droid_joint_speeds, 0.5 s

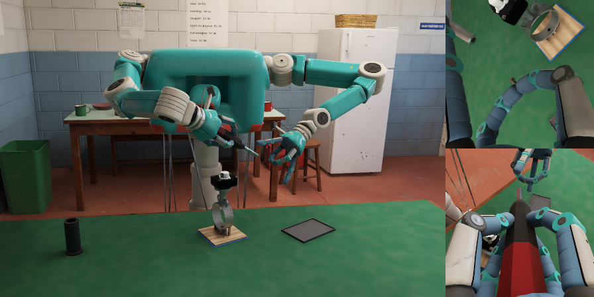R joints 76 13 -44 41 118 -97 40, 480 38 328, -55 67 -50, 81 29 -51, 21, tips 0 -17 123, 18 0 122, 0 18 123, -16 0 123. L joints 46 83 -74 133 -128 14 -84, 373 189 216, 40 -72 -58, -91 -38 -16, 0, tips 0 5 111, 85 0 118, 0 -5 111, -75 0 122. Torso joints 511. Base. Camera 1522 -62 587, -96 8 -27, 8 100 1

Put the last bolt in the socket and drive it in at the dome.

[0.15, 0.02, -0.22, 0.38, -0.08, 0.26, 0.94, 0.95, 0.000, 0.000, 0.000, 0.000, 0.000, 0.000, 0.000, 0.000, 0.000, 0.000, 0.000, 0.000, 0.00, 0.00, 0.00, 0.00, 0.00, 0.00, 0.00, 1.00, 0.000, 0.000, 0.000, 0.000, 0.000, 0.000, 0.000, 0.000, 0.000, 0.000, 0.000, 0.000, -0.001, 0.000, 0.000, 0.000]
